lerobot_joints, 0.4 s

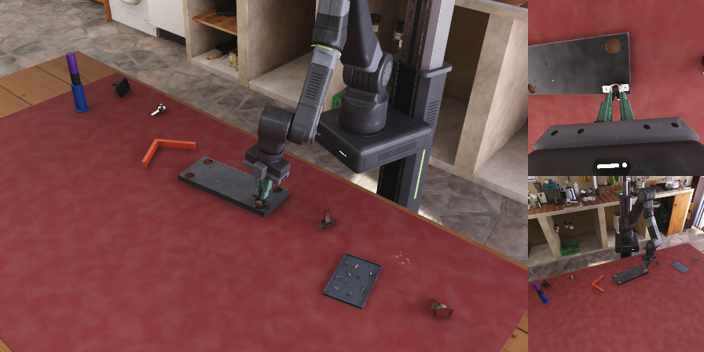R joints -30 45 99 -17 38 18, 503 142 70, 8 -15 -98, -43 89 -17, 12. Torso joints 438. Base. Camera 1085 1167 971, -40 -70 -59, -87 50 0
{"j1.pos": -30.4, "j2.pos": 44.6, "j3.pos": 99.1, "j4.pos": -16.6, "j5.pos": 37.8, "j6.pos": 18.0, "grip.pos": 11, "t1.pos": 437.7, "forward.pos": 0.0, "left.pos": 0.0, "turn_left.pos": 0.0}

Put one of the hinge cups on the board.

{"j1.pos": -30.2, "j2.pos": 44.9, "j3.pos": 99.2, "j4.pos": -16.9, "j5.pos": 37.3, "j6.pos": 18.1, "grip.pos": 0, "t1.pos": 437.7, "forward.pos": 0.0, "left.pos": 0.0, "turn_left.pos": 0.0}
